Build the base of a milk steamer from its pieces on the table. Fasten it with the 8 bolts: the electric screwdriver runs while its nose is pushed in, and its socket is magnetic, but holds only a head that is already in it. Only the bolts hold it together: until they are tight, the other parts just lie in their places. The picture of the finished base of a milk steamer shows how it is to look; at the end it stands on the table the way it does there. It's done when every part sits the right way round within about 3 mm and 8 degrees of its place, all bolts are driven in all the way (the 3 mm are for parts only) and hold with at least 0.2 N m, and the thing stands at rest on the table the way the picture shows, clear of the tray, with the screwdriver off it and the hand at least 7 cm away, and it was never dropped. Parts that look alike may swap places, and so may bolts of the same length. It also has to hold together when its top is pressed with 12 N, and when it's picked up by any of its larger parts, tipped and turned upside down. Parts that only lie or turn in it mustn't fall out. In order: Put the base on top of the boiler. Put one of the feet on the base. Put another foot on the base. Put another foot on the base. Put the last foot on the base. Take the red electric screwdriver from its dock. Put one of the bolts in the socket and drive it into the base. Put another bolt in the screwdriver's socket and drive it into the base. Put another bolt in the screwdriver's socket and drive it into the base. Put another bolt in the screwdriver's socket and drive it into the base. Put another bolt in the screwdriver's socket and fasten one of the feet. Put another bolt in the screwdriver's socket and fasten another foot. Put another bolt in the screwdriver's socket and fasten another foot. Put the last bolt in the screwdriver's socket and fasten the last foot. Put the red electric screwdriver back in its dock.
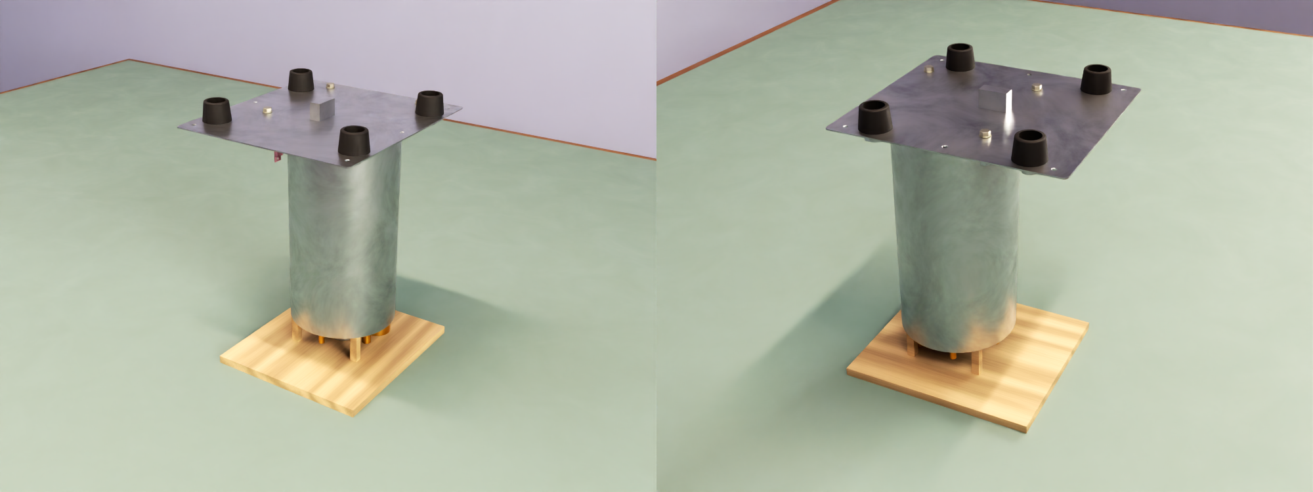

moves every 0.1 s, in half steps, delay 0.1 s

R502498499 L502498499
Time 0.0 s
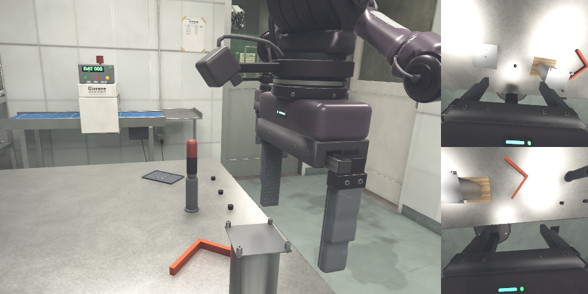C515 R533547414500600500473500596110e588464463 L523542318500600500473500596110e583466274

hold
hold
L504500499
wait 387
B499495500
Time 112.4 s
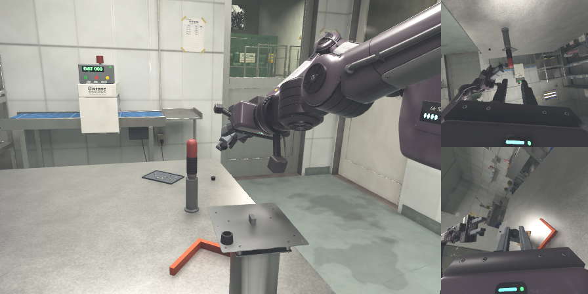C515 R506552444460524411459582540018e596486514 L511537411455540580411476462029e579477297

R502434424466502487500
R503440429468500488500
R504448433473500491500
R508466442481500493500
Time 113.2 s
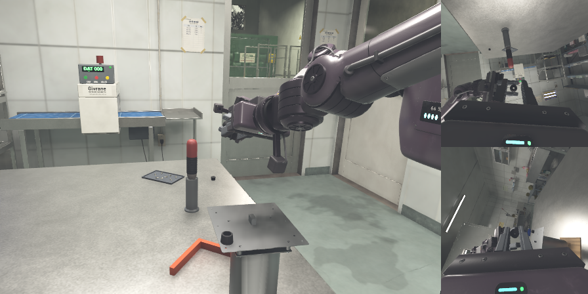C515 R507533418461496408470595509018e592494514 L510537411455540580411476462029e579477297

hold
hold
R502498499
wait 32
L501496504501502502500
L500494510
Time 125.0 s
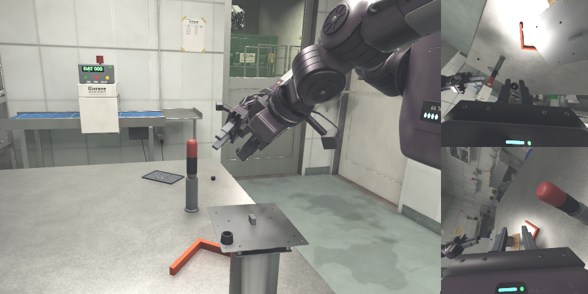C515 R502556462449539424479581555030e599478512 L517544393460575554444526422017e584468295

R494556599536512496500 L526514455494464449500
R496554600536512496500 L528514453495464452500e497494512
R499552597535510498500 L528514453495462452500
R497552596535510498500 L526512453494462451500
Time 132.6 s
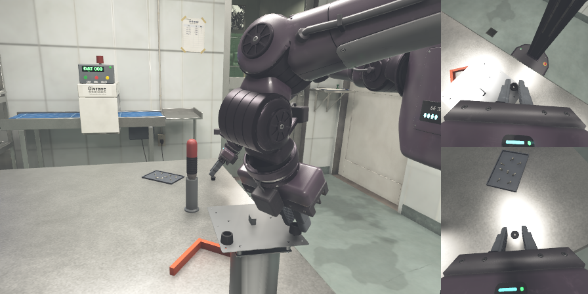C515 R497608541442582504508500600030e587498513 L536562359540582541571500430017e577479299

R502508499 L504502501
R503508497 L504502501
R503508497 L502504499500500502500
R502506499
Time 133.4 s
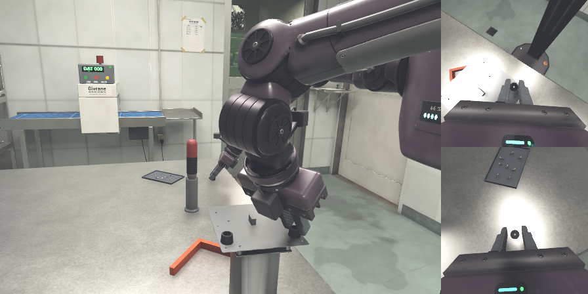C515 R496612541443582504508500600030e586502513 L536563359540582540571500430017e577480299

L504500499
hold
hold
Le493518504
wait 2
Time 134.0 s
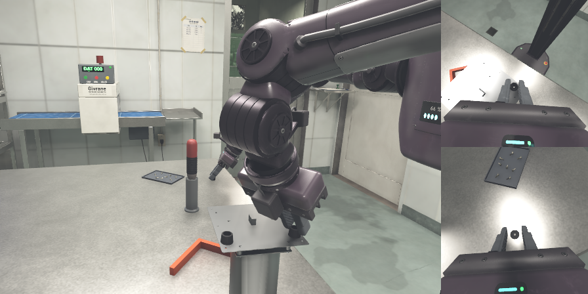C515 R496612541442582504508500600030e586502513 L536564359540582541571500430017e576482298

hold
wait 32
R504498499500500500470 L502498499500500500514
L502498499500500500512
hold
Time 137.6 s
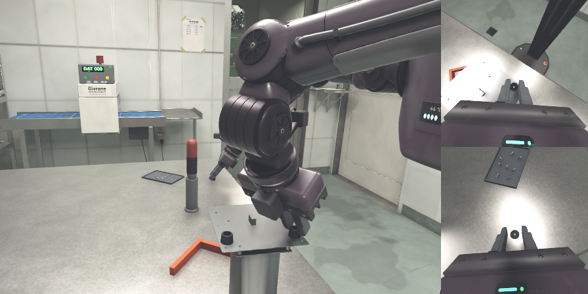C515 R497612541443582504508500600030e586502513 L536564359540582540571500430017e576482298

hold
hold
hold
R502494499 L502496499
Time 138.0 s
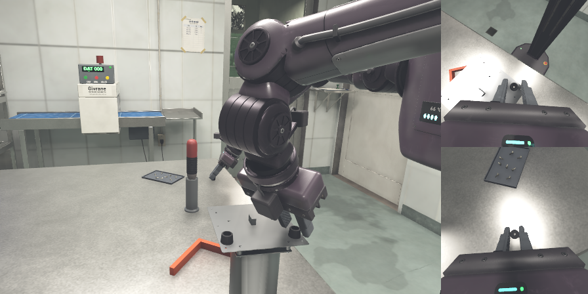C515 R497612541443582504508500600018e586502513 L536564359540582540571500430029e576482298

R503486497 L504490499
R501476494 L504480499
R502464490498500500500 L502468500502498500500
R504454476493498502500 L496462509504496501500e505482503
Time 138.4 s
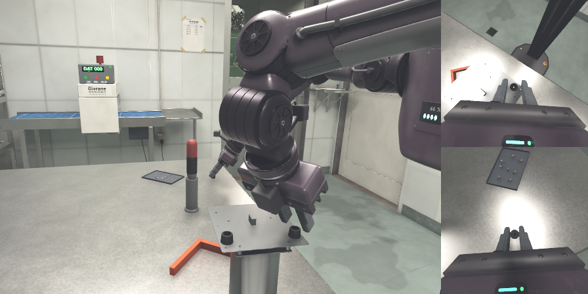C515 R496609541443582504508501600018e587500513 L536560359540582541571500430029e577481298

R508448450486496505500 L488464524509490504500
R510448426480494507500 L478472538513484505500
R507448411473492508500 L470480548519478507500
R509450405471492509500 L463484557522474510500
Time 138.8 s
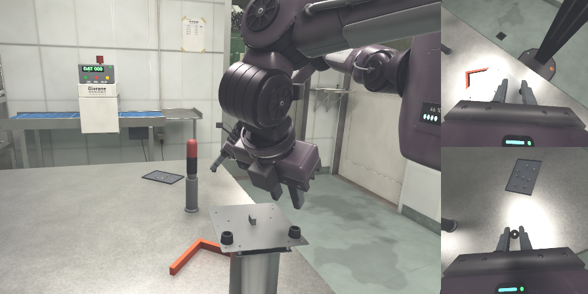C515 R498598529440579493504513599018e588488512 L532554365533580550577508437029e578481296

R509450403471492509500 L460486560522472510500
R509450403471492509500 L460484562522472510500
R511450406469492509500e509476496 L458482564522472512500
R511448406469492509500 L458482562524470512500
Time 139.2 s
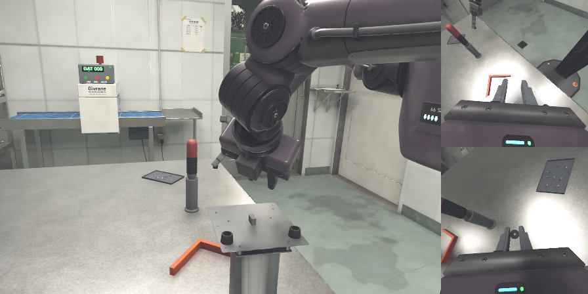C515 R499588508435571472497534594018e592480511 L523551379515572568587522456029e579491291

R511448406471492509500 L460484560524472510500
R509446405470492511500 L461484558524472510500
R508446407471492509500 L461482558522472510500
R510446408471492509500 L465484557520474509500
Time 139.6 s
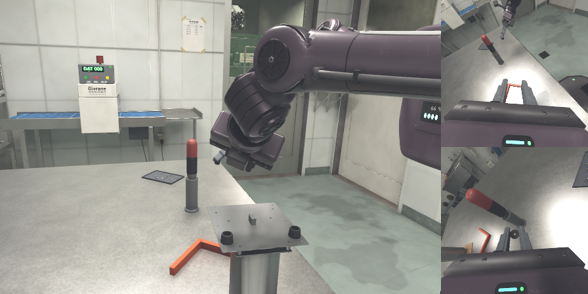C515 R501576487433558454489554584018e595476510 L513547392495559580592534481029e579502289

R510448408471492509500 L474484557518478509500e492530515
R511448406470492511500 L483484551513484507500
R513448406471492509500 L494488540507492504500
R513446406471492509500 L503492530
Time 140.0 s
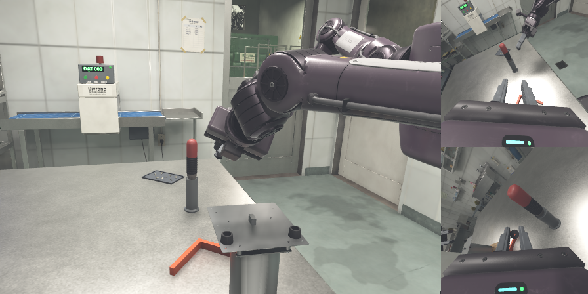C515 R503565467432542439481570569018e597475511 L507544404480550585592540498029e577509292

R511444406471492509500 L505494514
R513444406471492509500 L505496503
R513444406470492511500
R512446408470492511500
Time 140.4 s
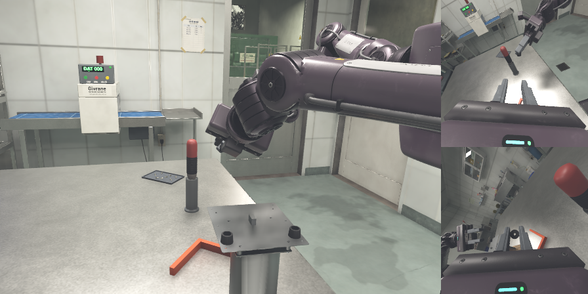C515 R505553447434522428472581551018e598478512 L508543407480549585592540499029e576510294

R510446408471492509500
R510448410473492508500
R510454416475492508500
R508466426480494507500 L502498499
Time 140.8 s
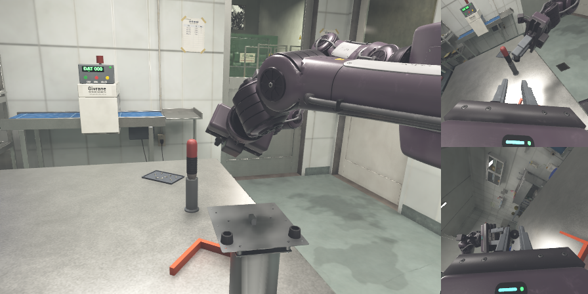C515 R507542427438502422464588531018e595486514 L508543407480549585592540498029e576510294

R505482437488498505500
R503492455495500503500
R502498474
R503500488
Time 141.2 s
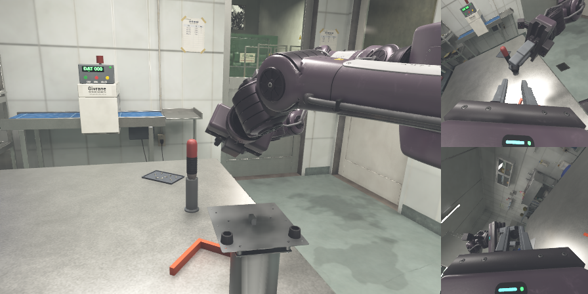C515 R507539415439493421460589523018e590496514 L508543407480549585592540498029e576509294

R503500495500498500500
hold
hold
hold
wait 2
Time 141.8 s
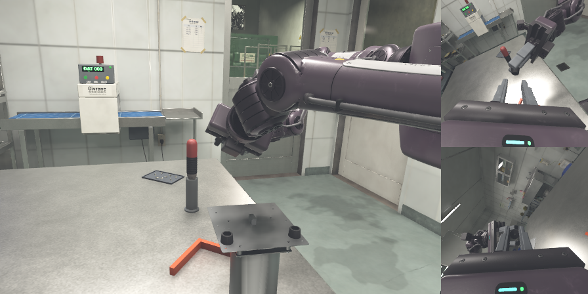C515 R507539414440493420460589523018e589497514 L508543407480549585592540498029e576509294

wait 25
L504498501500498500500
L504496507
R504498499 L505494514
L505494520500498502500
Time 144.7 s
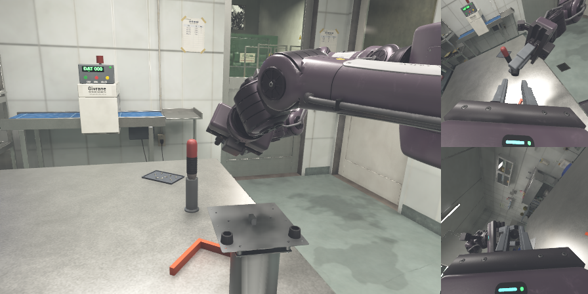C515 R507539414440493420460589523018e589497514 L508543408479549585592540499029e576510294

L505494520
L505496514
L504498507
hold
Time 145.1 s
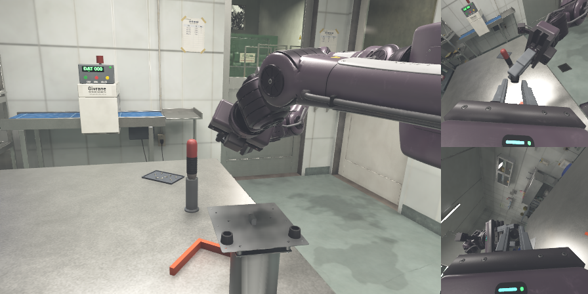C515 R507539414440493420460589523018e589497514 L508542412478549584591541500029e575510297

L502498499
L502498499502500500471
hold
L502500499500500500500
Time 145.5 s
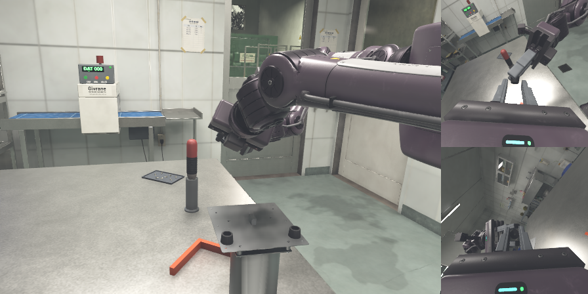C515 R507539414440493420460589523018e589497514 L508542413478548585591541500029e575510297

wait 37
R502498499500500500514
R502498499500500500512
hold
hold
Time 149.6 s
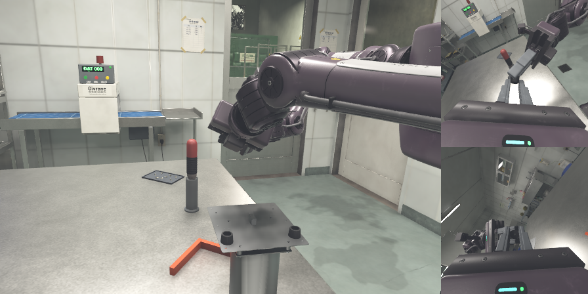C515 R507539414440493420460589523018e589497514 L508542413478548585591541500017e574510297

hold
hold
hold
R503498503 L503498495
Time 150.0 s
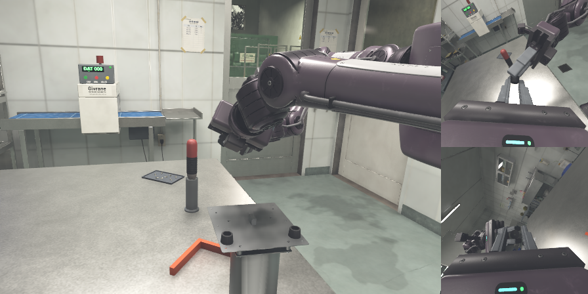C515 R507539414440493420460589523030e589497514 L508542413478549585591541500017e574510297

R506496510 L503500488
R506494518 L501502480495504503500
R506492524 L500506473489508510500
R504492526 L501510469481514520500
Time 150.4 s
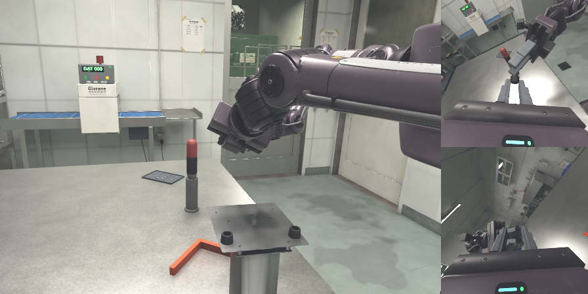C515 R508538417440494420460589523030e590495514 L508543410479550584590542497017e575509296

R505494522 L502514466470520530500
R503496513 L500514465463524534500
L498512465460526536500
L498512465460526537500
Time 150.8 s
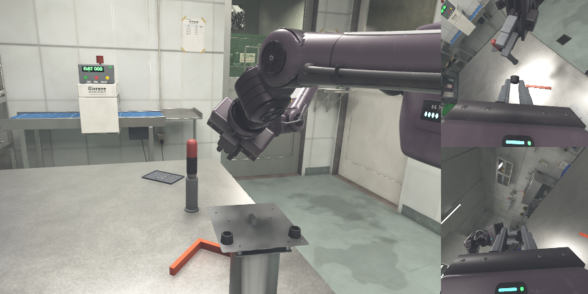C515 R508538421440494420461589523030e592491514 L508546403479564574577558472017e575501295

L498514465460526537500e500440516
L496514464458526537500
L496510464460526537500
L496508464460526537500
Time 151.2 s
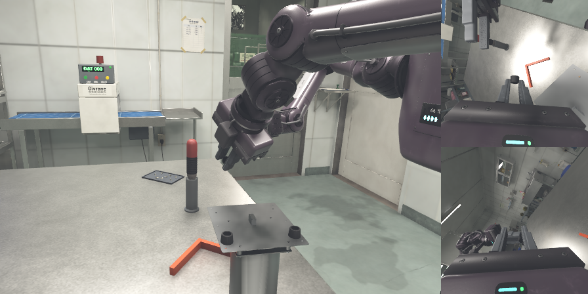C515 R508537421440494420460589523030e593492514 L506549395471577557550562440017e575488298

L495510464460526537500
L494508466460526537500
L494508466460526537500
R504498499 L494508466460526536500
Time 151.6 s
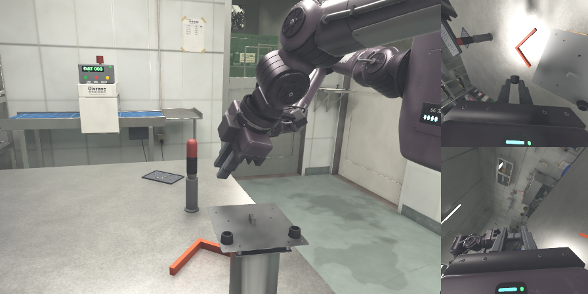C515 R508537421440493420460589523030e593492514 L504551387458582539518549415017e576479300

L494508466460526536500
L494506466460526537500e505468514
L494506466460526537500
L495512470465524533500
